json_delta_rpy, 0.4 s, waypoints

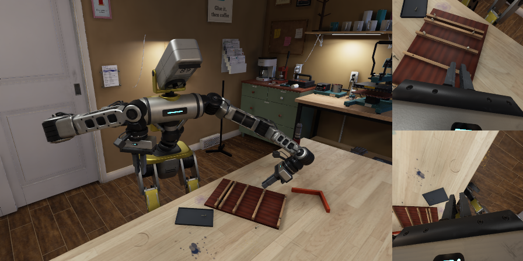R 386 -223 256, 0 0 -100, -57 -82 0, 11. L 406 311 68, -37 -56 -74, -75 65 -12, 11. Base. Camera 1121 -346 679, -85 38 -36, 41 91 0

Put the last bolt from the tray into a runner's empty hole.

{"right": {"position": {"x": 0.1, "y": 0.0, "z": -0.1}}, "left": {"position": {"x": 6.7, "y": -62.1, "z": 2.8}, "rotation": {"roll": -8.5, "pitch": -24.7, "yaw": -27.4}}, "base": {"forward": 0.1, "left": 0.0, "turn_left": 0.1}}
